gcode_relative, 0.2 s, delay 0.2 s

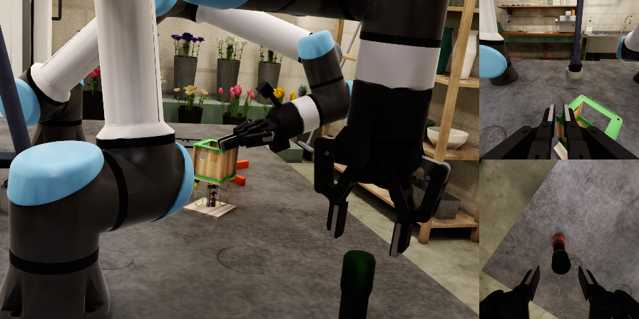R 370 -684 231, 0 0 -100, -64 77 0, 59. L 399 -74 167, -93 -5 -35, -5 100 0, 12. Camera 67 -1169 439, 30 92 -26, 95 -28 10

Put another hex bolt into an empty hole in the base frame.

T2 G91 G1 X5.0 Y-0.3 Z9.8 A0.0 B-0.7 C-0.5 S12.1
